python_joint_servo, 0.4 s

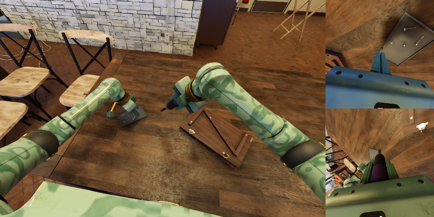R joints 54 18 -56 108 78 -101 -43, 474 19 987, 30 43 -85, -52 -67 -53, 33. L joints 37 31 -36 82 85 -94 15, 509 211 818, 10 -34 -93, 62 76 -21, 2. Torso joints 366. Base. Camera 130 13 1395, 60 10 -79, 16 -99 0
right.servo_j([0.947, 0.314, -0.984, 1.880, 1.359, -1.767, -0.749])
right.gripper.move(0.033)
left.servo_j([0.637, 0.542, -0.626, 1.424, 1.491, -1.643, 0.258])
left.gripper.move(0.002)
torso.move(0.366)
base.move(0.000, 0.000, 0.000)

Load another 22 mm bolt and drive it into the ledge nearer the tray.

right.servo_j([0.931, 0.307, -0.972, 1.888, 1.315, -1.719, -0.780])
right.gripper.move(0.022)
left.servo_j([0.578, 0.500, -0.524, 1.411, 1.534, -1.541, 0.622])
left.gripper.move(0.000)
torso.move(0.365)
